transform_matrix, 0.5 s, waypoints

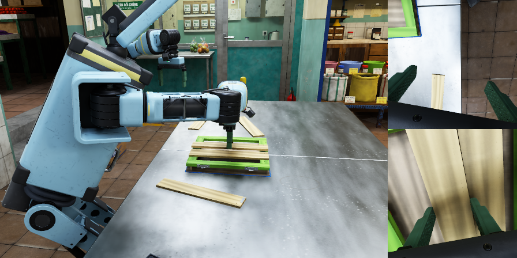R 544 -11 62, -5 -7 -100, -48 -87 8, 57. L 398 299 267, 0 -1 -100, -71 71 -1, 110. Base. Camera 17 -1109 563, 30 89 -34, 94 -33 -3
right matrix: 0.876 -0.480 -0.045 0.544 -0.482 -0.874 -0.065 -0.011 -0.008 0.079 -0.997 0.062; gripper: 0.057
left matrix: -0.708 -0.706 0.004 0.398 -0.706 0.708 -0.008 0.299 0.003 -0.008 -1.000 0.267; gripper: 0.110
base: 0.000 0.000 0.000

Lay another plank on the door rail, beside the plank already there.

right matrix: 0.876 -0.480 -0.044 0.544 -0.482 -0.874 -0.066 -0.013 -0.007 0.079 -0.997 0.054; gripper: 0.047
